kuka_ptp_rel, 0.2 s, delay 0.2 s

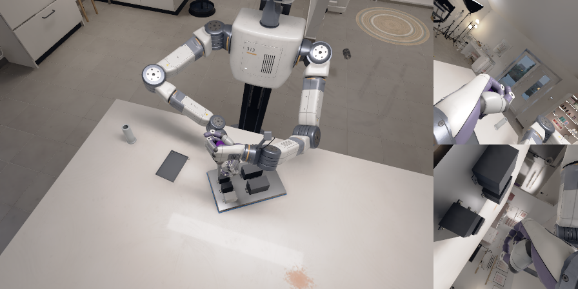R joints 78 34 -108 109 -19 -42 22, 611 -7 905, 96 -2 -27, 2 100 -4, 0, tips 18 41 106, 19 54 107, 7 44 67, -10 42 59, -22 41 54. L joints 51 10 -31 80 107 -53 26, 585 -89 1127, -49 -87 1, -86 48 -15, 0, tips 36 -65 102, 20 -36 70, 5 -35 70, -9 -29 68, -21 -28 67. Torso joints 652. Base. Camera 1045 81 1784, -54 -16 -83, -30 95 2

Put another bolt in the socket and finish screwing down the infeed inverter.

R: PTP_REL {A1 0.03, A2 1.01, A3 0.26, A4 -0.13, A5 -0.07, A6 0.72, A7 0.09}
